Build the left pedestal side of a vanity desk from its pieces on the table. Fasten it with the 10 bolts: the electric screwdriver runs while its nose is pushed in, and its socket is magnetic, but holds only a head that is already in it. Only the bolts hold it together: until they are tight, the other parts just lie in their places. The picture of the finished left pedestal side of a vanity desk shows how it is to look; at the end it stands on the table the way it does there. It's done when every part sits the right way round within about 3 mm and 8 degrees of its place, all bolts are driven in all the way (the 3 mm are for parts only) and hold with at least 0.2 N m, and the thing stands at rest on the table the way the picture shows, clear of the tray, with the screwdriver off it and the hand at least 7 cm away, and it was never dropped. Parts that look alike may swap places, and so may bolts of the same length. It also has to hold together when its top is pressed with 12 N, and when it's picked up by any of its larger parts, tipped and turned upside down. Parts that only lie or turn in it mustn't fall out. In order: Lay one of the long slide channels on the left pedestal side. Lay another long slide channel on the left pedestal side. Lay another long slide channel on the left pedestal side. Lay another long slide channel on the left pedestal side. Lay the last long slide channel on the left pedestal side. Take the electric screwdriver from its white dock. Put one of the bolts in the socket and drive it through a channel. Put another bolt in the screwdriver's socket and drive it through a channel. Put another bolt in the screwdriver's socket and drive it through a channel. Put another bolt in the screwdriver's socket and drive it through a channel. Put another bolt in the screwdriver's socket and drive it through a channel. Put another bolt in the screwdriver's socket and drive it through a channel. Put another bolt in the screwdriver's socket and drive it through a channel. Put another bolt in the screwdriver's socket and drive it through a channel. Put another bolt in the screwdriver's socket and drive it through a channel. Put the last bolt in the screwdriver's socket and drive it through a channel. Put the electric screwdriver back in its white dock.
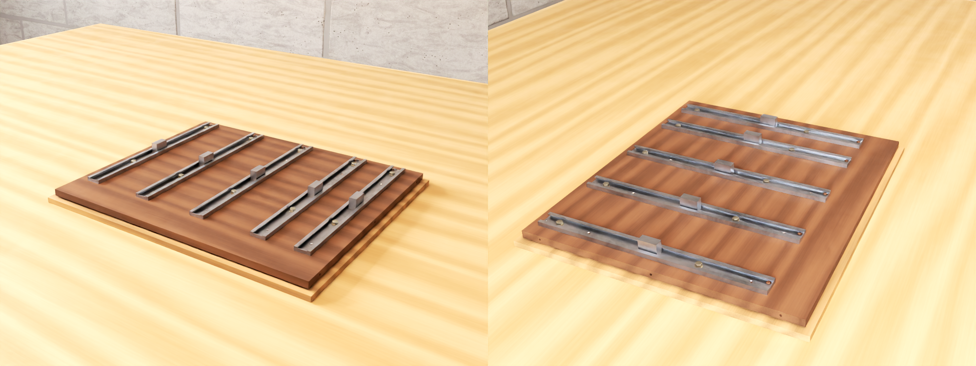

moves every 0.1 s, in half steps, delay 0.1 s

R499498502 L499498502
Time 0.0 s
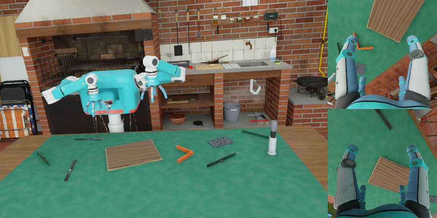C520 R383632632500600500600500493126t500427623i572500623m500572623r428500623e314600636 L479608608500600501400500507126t500573623i573500623m500427623r427500623e519586659

hold
L501496503
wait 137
R487496501e484492502
R464494498e459480505
R440494494e431464510
R421496493e412452520
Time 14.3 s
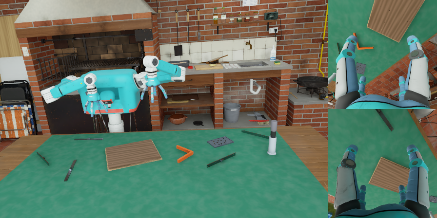C520 R381631632500600500600500493126t500427623i572500623m500572623r428500623e310598636 L479607608500600501400500507126t500573623i573500623m500427623r427500623e520585659

R410496488e404460527 Le499504497
R404498486
R408500488
R417492491
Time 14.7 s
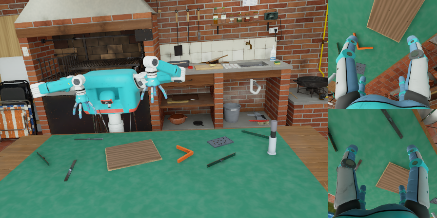C520 R360632630500600500600500493126t500427623i572500623m500572623r428500623e290591641 L479608608500600501400500507126t500573623i573500623m500427623r427500623e519586659

R433494500
R455496503
R476496501
hold
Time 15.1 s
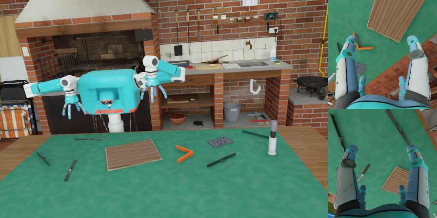C520 R346631628500600500600500493126t500427623i572500623m500572623r428500623e278592648 L479607608500600501400500507126t500573623i573500623m500427623r427500623e519586659

hold
hold
hold
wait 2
B499500498
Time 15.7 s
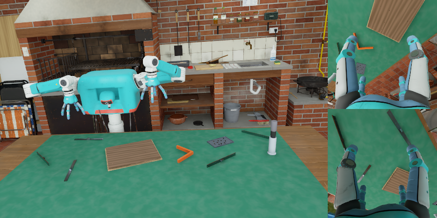C520 R345631628500600500600500493126t500427623i572500623m500572623r428500623e277592648 L479608608500600501400500507126t500573623i573500623m500427623r427500623e519586659

R494496504500502500500 L493496497500502500500 B492500490
R483496510500506500500 L479496487500506500500 B482500474
R468496524498510499500 L460494481498510499500 B471501459
R460496529498510499500 L447494476498512499500e460496460 B462500446
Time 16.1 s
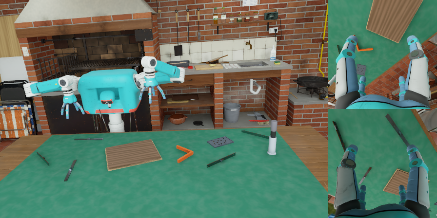C520 R341631634500600501599500488126t500427623i572500623m500572623r428500623e274592657 L474608607500600501401500512126t500573623i573500623m500427623r427500623e517586656

R456496527500512500500e461494536 L440496473500512500500 B455499434
R458496528500512500500 L441496475500510500500 B451499423
R464496528500510500500 L443498481499510502500 B449498415
R472500525500508500500 L454498490499508502500 B450497413
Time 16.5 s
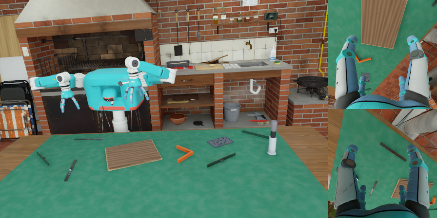C520 R325631666500600500594500465126t500427623i572500623m500572623r428500623e263591700 L449607609500600501406500534126t500573623i573500623m500427623r427500623e500585649

R480498516500506500500 L468498493498506499500 B454496411
B462494419
R506496492502498501500 L512498503500498500500 B472493431
R516498476502492501500 L536502502502494501500 B483492445
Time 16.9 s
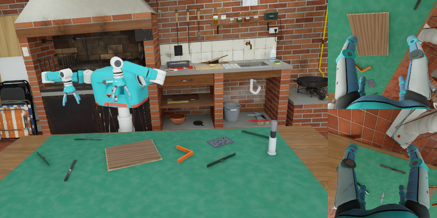C520 R318631698500600499585499448126t500427623i572500623m500572623r428500623e263591746 L428607619500600500414500552126t500573623i573500623m500427623r427500623e485585649

R525498467500490500500 L554500505502490501500
R528498460500488500500 L563498509500486500500 B500490481
R532498450502484501500 L575498512500484500500 B499490503
R541494454499482502500 L589496520500482500500 B497489517
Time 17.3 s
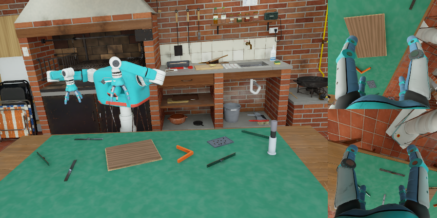C520 R319632706500600500584500445126t500427623i572500623m500572623r428500623e267591754 L426608623501600501416500554126t500573623i573500623m500427623r427500623e487585649

R540494467497484501500 L580492527499484502500 B496490523
R526498474500490500500 L552496520500490500500e544502529 B495491530
R521500476500492500500e520498474 L538498512500492500500 B494492538
R524498480500492500500 L539498510500492500500e529498523 B492493545
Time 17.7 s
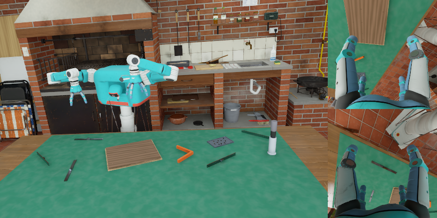C520 R332631694500600500593500462126t500427623i572500623m500572623r428500623e276592736 L454607634500600500407500538126t500573623i573500623m500427623r427500623e510585668

R525494487498494499500 L537494515500494500500 B490494549
R524498490500494500500 L532498516501496498500 B489496554
R522496490 L528498510500496500500 B488498559
R522498488500496500500 L528498510500494500500 B487499569
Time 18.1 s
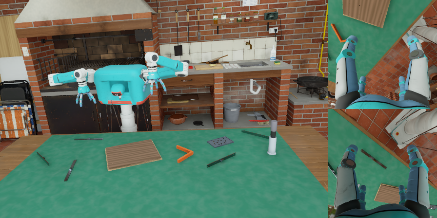C520 R348631687500600500598500479126t500427623i572500623m500572623r428500623e287592719 L478607650500600500402500521126t500573623i573500623m500427623r427500623e529584696

R527496492498494499500 L533496520500494500500 B486501573
R526496494498494499500 L529496519500494500500 B484503578
R529496493500494500500 L529498519500494500500 B483505585
R528496496500494500500 L528496522500494500500 B483507590
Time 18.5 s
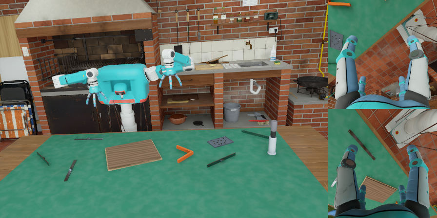C520 R373631683500600500600500506126t500427623i572500623m500572623r428500623e304592701 L509608680500600500400500494126t500573623i573500623m500427623r427500623e544582737

R527498498500494500500 L526496522 B482509596
R527498498 L525496523500496500500 B482511601
R528498501500496500500 L522498524500494500500 B482512607
R526496504498494499500 L520496526500494500500 B482514609
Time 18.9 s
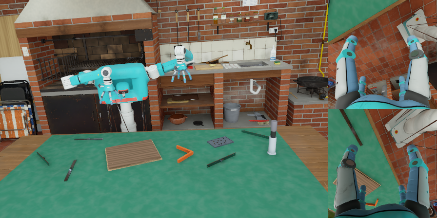C520 R398631686500600500595500530126t500427623i572500623m500572623r428500623e327592688 L530608717500600500405500470126t500573623i573500623m500427623r427500623e547579783

R517496505 L514496519 B483517608
R509496504 L510496508 B484519606
R506498502 L506498500 B486521603
R501498503500502500500 L503498497 B488522601
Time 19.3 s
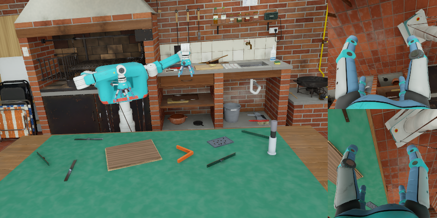C520 R421631696500600500584500554126t500427623i572500623m500572623r428500623e352591681 L541607760500600500416500446126t500573623i573500623m500427623r427500623e538577828

R497498501 L503496493500502500500 B489524596
R494498500500504500500 L504498486500504500500 B490525590
R490498498500506500500 L501496481500506500500 B491527583
R486498496500506500500 L502498475500506500500e513508473 B492529575
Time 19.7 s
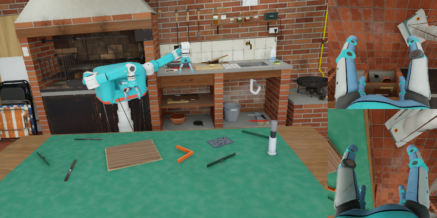C520 R436631707500600499573500568126t500427623i572500623m500572623r428500623e371591678 L542607792499600500427500431126t500573623i573500623m500427623r427500623e525578858

R483498493500506500500 L504498469500506500500 B493530568
R483496495500506500500 L505496472500506500500 B495532558
R480496490500508500500 L505498461500508500500 B496534543
R473498487502510501500 L506496450500510500500 B497535532
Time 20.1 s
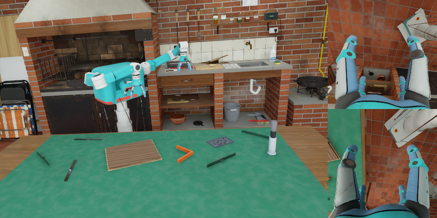C520 R443631714500600499565500576126t500427623i572500623m500572623r428500623e384592675 L540607809499600500435500424126t500573623i573500623m500427623r427500623e516580873

R469498485502510501500 L504496448501512498500 B498536521
R471496486500510500500 L505498452500512500500 B500537510
R471496486500510500500e471492486 L504498454500510500500 B505538501
R472496488500510500500 L504496454500508500500e522512453 B514538489
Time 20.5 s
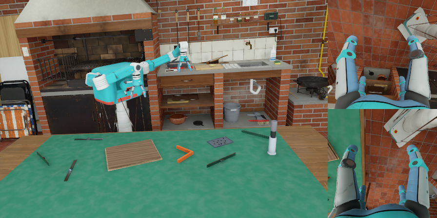C520 R443631714500600500566500575126t500427623i572500623m500572623r428500623e386592671 L540608809499600500434500425126t500573623i573500623m500427623r427500623e516584871

R473498482500512500500 L506500444500510500500 B522538472
R471504477501512503500 L507502436502512501500 B529537465
R470494483500510500500e469490487 L503492447500510500500 B537536458
R473496491500506500500 L496496464498508499500e508498466 B544534454
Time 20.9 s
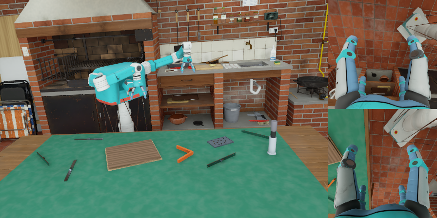C520 R444631707500600500570500571126t500427623i572500623m500572623r428500623e388592661 L546608796499600500430500428126t500573623i573500623m500427623r427500623e527586854

R480496492500506500500e477496493 L494498472498506499500 B551532451
R485502489 L497504475 B556530449
R487494490500502500500 L496494479501502498500 B562528446
R485496494500502500500 L492496484501504498500e501492487 B566525445
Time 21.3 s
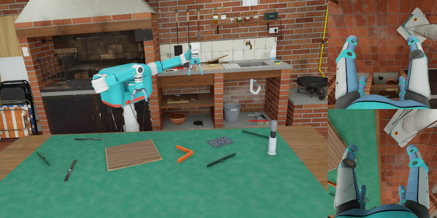C520 R450631686500600500578500563126t500427623i572500623m500572623r428500623e391591646 L562608763499600500422499437126t500573623i573500623m500427623r427500623e547587826

R487498495500502500500 L491498485 B568523445
R489498495 L491496490 B570520444
R490498494 L490498492 B570517444
R488496493 L490496494 B570515444
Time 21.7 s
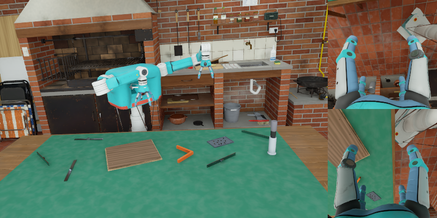C520 R460631661500600500583500556126t500427623i572500623m500572623r428500623e398591627 L578608727500600501417500445126t500573623i573500623m500427623r427500623e570586792

R486496496 L486494496 B570512445
R491496496 L488496497 B566510447
R491496496 L488496502 B563508448
R493498497 L490496504 B558506450
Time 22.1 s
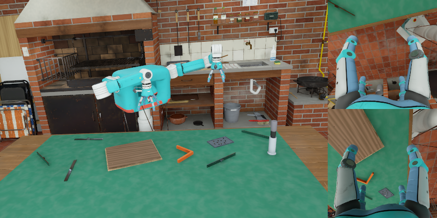C520 R468631635500600500587500549126t500427623i572500623m500572623r428500623e403591607 L591607691500600501413500451126t500573623i573500623m500427623r427500623e590586757

R492496499 L489496506500498500500 B553504452
R494496498500498500500 L491496505 B547502455
R496496498500496500500 L492496508500498500500 B539501460
R502496501498496499500 L495496517498496499500 B531500468
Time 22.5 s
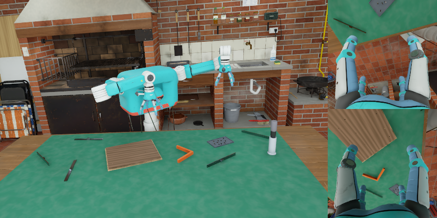C520 R473631615500600500590500543126t500427623i572500623m500572623r428500623e405591594 L599608664500600501410500457126t500573623i573500623m500427623r427500623e604586729

R507496503498496499500 L497496527497494501500 B522499475
R512496503500494500500 L500496530499494502500 B514498482
R514498502500492500500 L505496530500494500500
R516498502500494500500 L507496531500492500500
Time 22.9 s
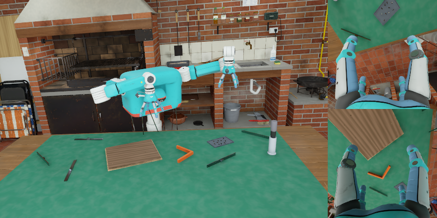C520 R474631606500600500591500541126t500427623i572500623m500572623r428500623e405591589 L601607653499600501409500459126t500573623i573500623m500427623r427500623e611585718

R516496504498494499500 L507496531
R513496501 L504498521500496500500e502506516
R507498499500498500500 L502498510
R504498500 L500498504
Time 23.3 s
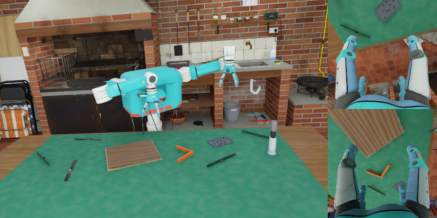C520 R477631606500600500589500545126t500427623i572500623m500572623r428500623e408591588 L603607657499600500410500456126t500573623i573500623m500427623r427500623e612585722

L500496506
hold
hold
hold
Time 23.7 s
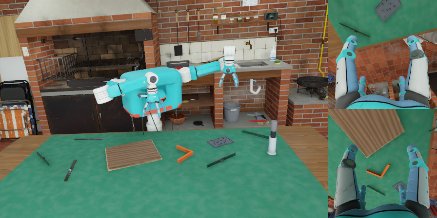C520 R478631606500600500589500545126t500427623i572500623m500572623r428500623e409592588 L603608658499600501411500455126t500573623i573500623m500427623r427500623e612586722

B500500500
hold
hold
hold
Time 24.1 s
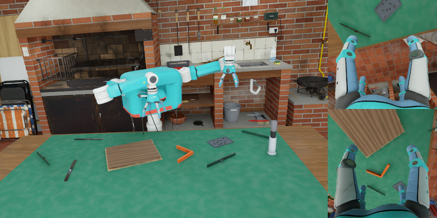C520 R478631606500600500589500545126t500427623i572500623m500572623r428500623e409592589 L603608658499600501411500455126t500573623i573500623m500427623r427500623e612586722

hold
hold
hold
hold
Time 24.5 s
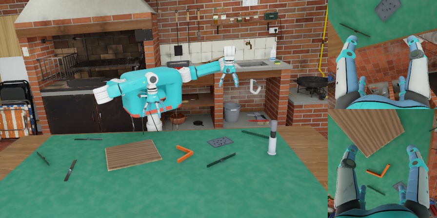C520 R478631606500600500589500545126t500427623i572500623m500572623r428500623e409592589 L603608658499600501411500455126t500573623i573500623m500427623r427500623e612586722

hold
hold
hold
hold
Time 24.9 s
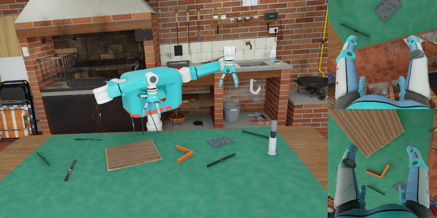C520 R478631606500600500589500545126t500427623i572500623m500572623r428500623e409592588 L603608658499600501411500455126t500573623i573500623m500427623r427500623e612586722

R496498500t500504500i496500500m500496500r504500500
R479506493500498500500t500512500i488500500m500488500r512500500
R456516486500496500500
R432524476500494500500t500510499i490500499m500490499r510500499
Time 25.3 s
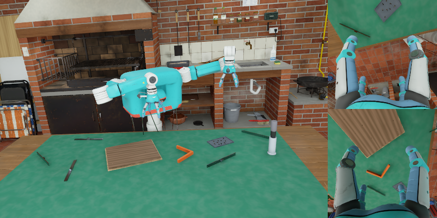C520 R476632605500600500589500545123t500432624i568500624m500568624r432500624e407592589 L603608658499600501411500455126t500573623i573500623m500427623r427500623e612586722

R417530470500492500500t500507499i490500499m500490499r510500499
R413532470500490500500t500506500i489500500m500489500r511500500
R410532471500490500500t500505500i488500500m500488500r512500500
R410534471500492500500t500506500i487500500m500487500r513500500
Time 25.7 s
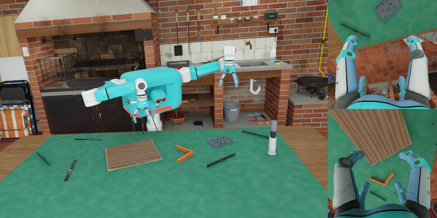C520 R460639599500600500586500550097t500444623i554500623m500554623r446500623e388596592 L603608658499600501411500455126t500573623i573500623m500427623r427500623e612586722

R410534471500492500500t500507500i488500500m500488500r512500500
R410532471500490500500t500508500i490500500m500490500r510500500
R409532473500490500500t500508500i495500500m500495500r505500500
R408532470499492502500t500508500i496500500m500496500r504500500
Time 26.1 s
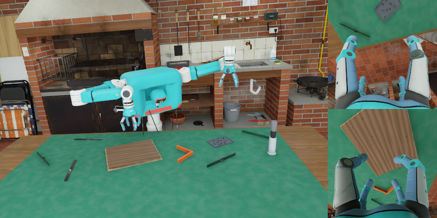C520 R440647593501600500583499556076t500451623i541500623m500541623r459500623e368596601 L603608658499600501411500455126t500573623i573500623m500427623r427500623e612586722

R405530467499492502500t500506500i499500500m500499500r501500500
R407532468500490500500t500507499i487500497m500487497r513500497
R409534469498490499500t500516497i474500492m500474492r526500492
R409534469498492499500t500523493i467500486m500467486r533500486
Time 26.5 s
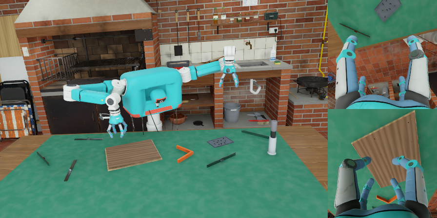C520 R420655586500600501579499562063t500460623i536500623m500536623r464500623e354591614 L603608658499600501411500455126t500573623i573500623m500427623r427500623e612586722

R408532466500492500500t500499501i509500502m500509502r491500502
R407532463500490500500
R405534463499490502500
R407536468499490502500
